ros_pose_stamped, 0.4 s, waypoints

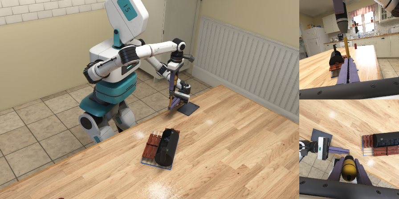R 435 -2 273, -1 0 -100, 0 -100 0, 36. L 432 8 114, 0 -100 0, -100 0 0, 3. Base. Camera 935 -1310 1094, -37 75 -55, 88 48 6
right_pose: {position: {x: 0.4353, y: -0.0015, z: 0.2729}, orientation: {x: 1.000, y: 0.000, z: -0.003, w: 0.001}}
right_gripper: {position: 0.0356}
left_pose: {position: {x: 0.4316, y: 0.0084, z: 0.1140}, orientation: {x: 0.501, y: -0.500, z: 0.499, w: 0.500}}
left_gripper: {position: 0.0028}
base: {forward: 0.0000, left: 0.0000, turn_left: 0.000}

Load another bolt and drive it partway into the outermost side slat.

right_pose: {position: {x: 0.4349, y: -0.0019, z: 0.2735}, orientation: {x: 1.000, y: 0.000, z: 0.000, w: 0.001}}
right_gripper: {position: 0.0260}
left_pose: {position: {x: 0.4305, y: 0.0080, z: 0.1164}, orientation: {x: 0.498, y: -0.498, z: 0.502, w: 0.501}}
left_gripper: {position: 0.0177}
